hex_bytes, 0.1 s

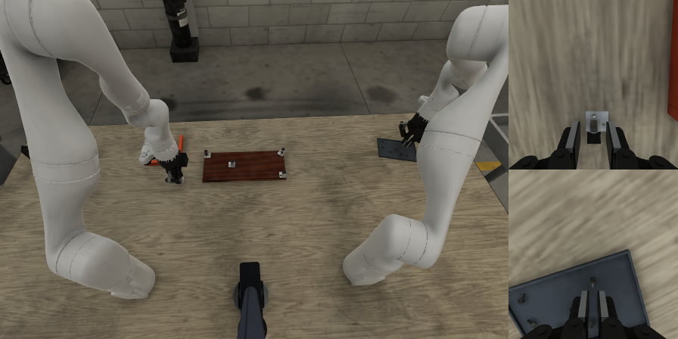R 604 769 635, 0 100 0, 88 0 -48, 8. L -274 776 479, 0 100 0, 1 0 100, 25. Camera 813, 0 84 55, 100 0 0

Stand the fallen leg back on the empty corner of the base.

800801800800800800E4F7FF80D824800800800B56
